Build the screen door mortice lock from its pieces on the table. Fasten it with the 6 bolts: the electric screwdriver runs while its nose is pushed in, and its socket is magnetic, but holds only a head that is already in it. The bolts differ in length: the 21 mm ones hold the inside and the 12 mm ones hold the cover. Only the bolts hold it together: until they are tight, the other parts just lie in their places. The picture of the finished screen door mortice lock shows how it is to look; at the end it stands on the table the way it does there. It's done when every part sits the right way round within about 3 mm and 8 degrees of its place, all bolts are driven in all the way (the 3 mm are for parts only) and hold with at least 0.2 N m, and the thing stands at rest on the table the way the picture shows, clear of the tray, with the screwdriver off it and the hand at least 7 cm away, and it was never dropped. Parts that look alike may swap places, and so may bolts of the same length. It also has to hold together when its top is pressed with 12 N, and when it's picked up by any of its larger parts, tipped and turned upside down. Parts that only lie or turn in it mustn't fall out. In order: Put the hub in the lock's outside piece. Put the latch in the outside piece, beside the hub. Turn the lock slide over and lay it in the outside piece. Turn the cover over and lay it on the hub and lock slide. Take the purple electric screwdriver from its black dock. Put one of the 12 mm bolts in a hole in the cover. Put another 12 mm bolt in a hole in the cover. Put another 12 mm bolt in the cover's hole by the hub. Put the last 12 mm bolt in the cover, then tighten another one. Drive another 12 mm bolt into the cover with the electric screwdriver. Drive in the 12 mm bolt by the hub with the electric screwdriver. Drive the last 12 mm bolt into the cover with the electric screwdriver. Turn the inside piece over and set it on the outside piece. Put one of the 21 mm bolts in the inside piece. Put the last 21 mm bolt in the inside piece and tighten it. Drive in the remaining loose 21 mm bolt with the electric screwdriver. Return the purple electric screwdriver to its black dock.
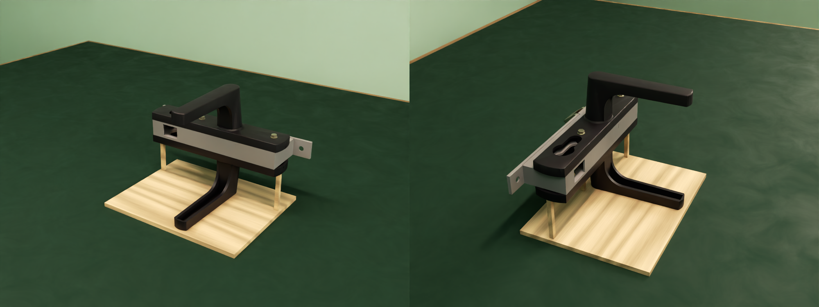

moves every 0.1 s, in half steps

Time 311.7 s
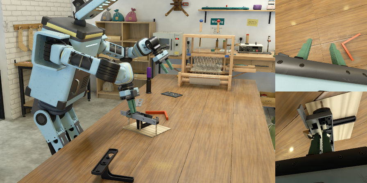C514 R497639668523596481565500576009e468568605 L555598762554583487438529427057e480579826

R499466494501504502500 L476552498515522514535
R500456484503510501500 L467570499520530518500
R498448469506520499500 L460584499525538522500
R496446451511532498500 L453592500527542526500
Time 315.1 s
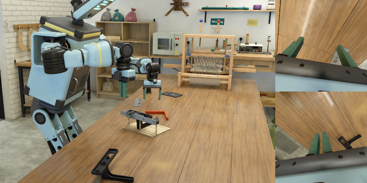C514 R484599608500600501572500431009e416552573 L525647768499600500400499510092e476589827

B467532500
B465534500
B464534500
B465532501
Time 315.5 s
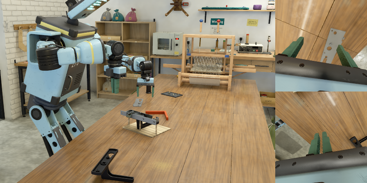C514 R473599625500600500572500431009e405552590 L514647786500600500400500509092e464589844

B469529501
B474525500
B479520500
B486513500
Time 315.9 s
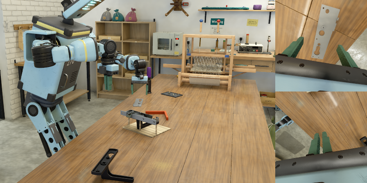C514 R464599639501600500572500431009e396552604 L505647800500600500400500509092e455589858

B494506500
hold
hold
hold
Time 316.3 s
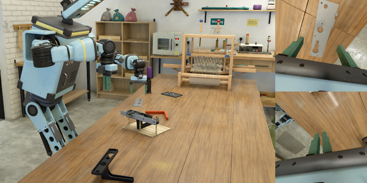C514 R464600641500600500572500431009e395552606 L504647801500600500400500509092e454589860

hold
hold
hold
hold
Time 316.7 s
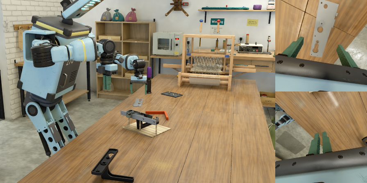C514 R463599641501600500572500431009e395552606 L504647801500600500400500509092e454589860

hold
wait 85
L500502500500500500476
L500510500
L500520500
